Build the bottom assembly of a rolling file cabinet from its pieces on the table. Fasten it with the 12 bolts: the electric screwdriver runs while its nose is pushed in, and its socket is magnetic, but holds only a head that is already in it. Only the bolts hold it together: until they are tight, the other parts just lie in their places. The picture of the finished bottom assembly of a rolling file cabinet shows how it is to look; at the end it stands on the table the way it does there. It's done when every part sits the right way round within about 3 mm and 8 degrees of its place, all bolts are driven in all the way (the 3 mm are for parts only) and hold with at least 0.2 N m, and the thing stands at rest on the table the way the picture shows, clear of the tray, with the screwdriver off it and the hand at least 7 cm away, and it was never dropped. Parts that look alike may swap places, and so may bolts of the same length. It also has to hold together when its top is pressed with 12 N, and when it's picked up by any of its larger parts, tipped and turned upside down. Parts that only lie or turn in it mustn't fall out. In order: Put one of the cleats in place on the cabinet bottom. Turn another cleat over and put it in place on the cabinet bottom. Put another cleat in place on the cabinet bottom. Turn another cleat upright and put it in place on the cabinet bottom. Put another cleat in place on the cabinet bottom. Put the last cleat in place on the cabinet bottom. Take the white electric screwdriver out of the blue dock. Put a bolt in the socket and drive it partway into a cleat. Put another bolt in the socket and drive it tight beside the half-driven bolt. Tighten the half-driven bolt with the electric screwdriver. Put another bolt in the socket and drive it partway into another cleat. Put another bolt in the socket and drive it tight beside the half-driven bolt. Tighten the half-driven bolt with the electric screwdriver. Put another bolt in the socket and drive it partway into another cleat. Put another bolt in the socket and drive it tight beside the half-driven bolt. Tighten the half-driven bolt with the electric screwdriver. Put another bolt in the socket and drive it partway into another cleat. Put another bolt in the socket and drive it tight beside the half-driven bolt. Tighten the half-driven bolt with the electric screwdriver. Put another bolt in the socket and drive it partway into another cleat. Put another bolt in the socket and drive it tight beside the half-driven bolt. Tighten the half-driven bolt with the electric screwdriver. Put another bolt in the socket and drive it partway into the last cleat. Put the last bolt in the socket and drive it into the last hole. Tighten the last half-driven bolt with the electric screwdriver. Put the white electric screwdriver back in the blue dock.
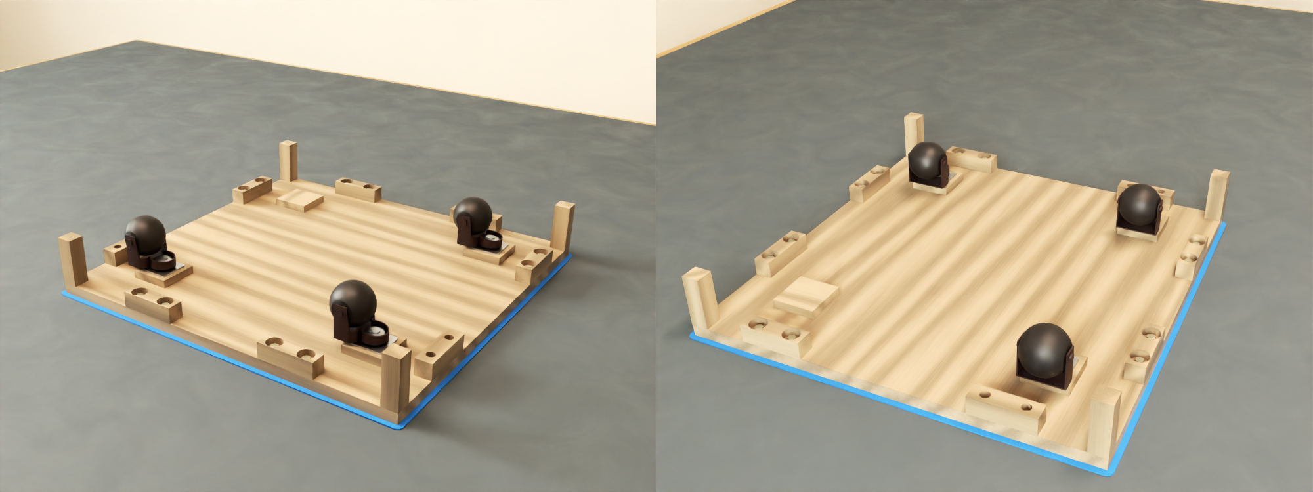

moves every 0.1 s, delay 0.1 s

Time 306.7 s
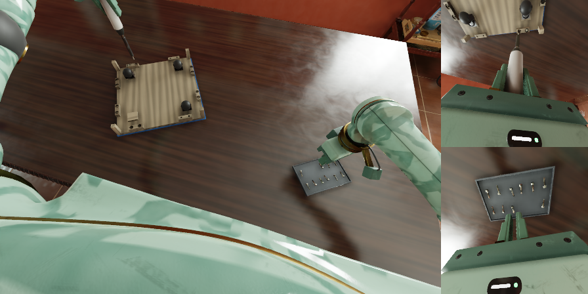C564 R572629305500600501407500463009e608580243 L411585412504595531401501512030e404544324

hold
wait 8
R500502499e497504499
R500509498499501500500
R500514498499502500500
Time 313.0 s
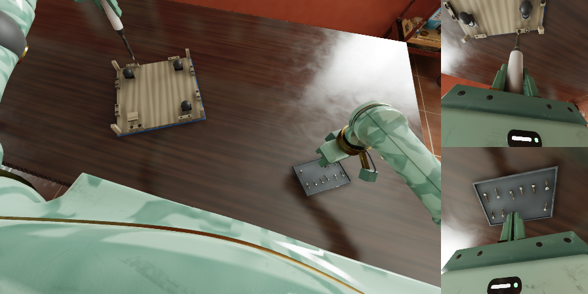C564 R572632305500600500406500465003e607582242 L411586412504595531401500512030e404544324

L499511498
L499506498
L499503498
hold
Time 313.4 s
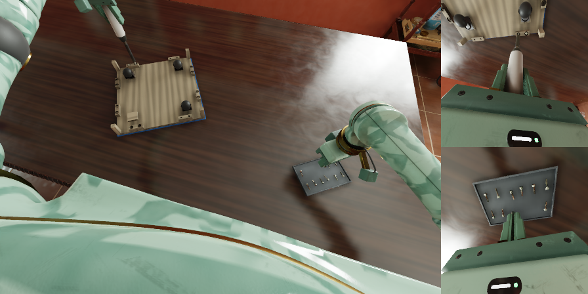C564 R572632305500600500406500465003e607582241 L411592412504595531401501512030e404546323

L500500499
L500499500
L500499501
hold
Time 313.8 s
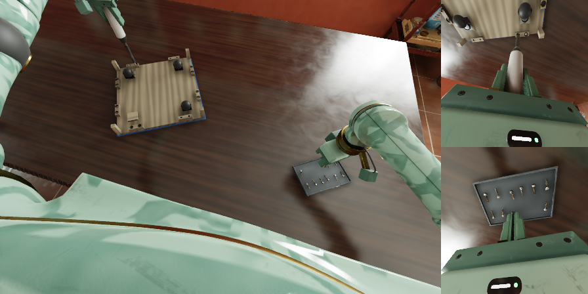C564 R572632305500600500406500465003e607582242 L411592412504595531401501512030e404547323

L499500499
R500499499 L499499497
L499498496
L500498498
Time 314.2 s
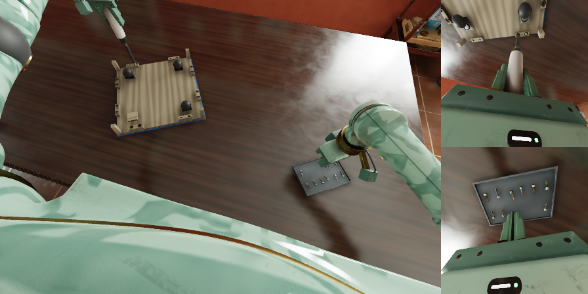C564 R572632305500600500406500465003e607582241 L410593412504595531401501512030e404547323

L501499500
L502499501
L501498501
L500498500
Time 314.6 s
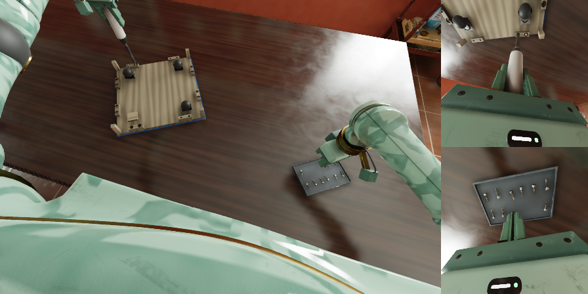C564 R572632304500600500406500465003e607582241 L411593412504595531401501512030e404547323

L499499499
L499500499
L499500499
hold
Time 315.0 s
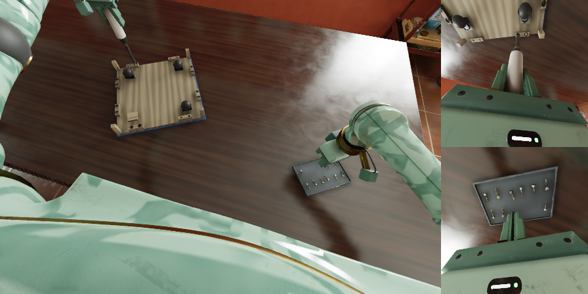C564 R572632305500600500406500465003e607582241 L411593412504595531401501512030e404547323

hold
hold
hold
hold
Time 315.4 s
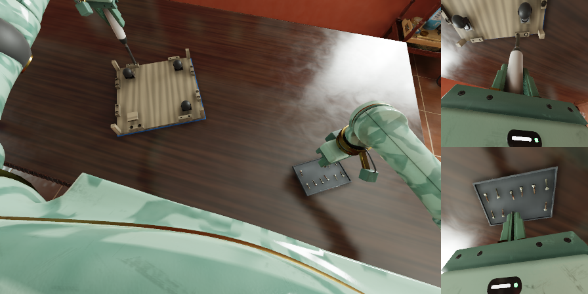C564 R572632305500600500406500465003e607582241 L410593412505595531401501512030e404547323

hold
hold
hold
hold
